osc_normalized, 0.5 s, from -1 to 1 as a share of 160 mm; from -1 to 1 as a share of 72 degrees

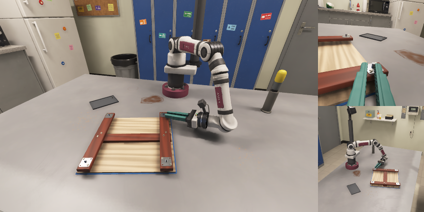R 326 34 47, -18 -98 -12, -98 18 0, 12. Camera 867 158 434, -81 -26 -52, -29 96 -2

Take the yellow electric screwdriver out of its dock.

[0.030, 0.213, 0.084, 0.087, -0.017, 0.001, 0.57]
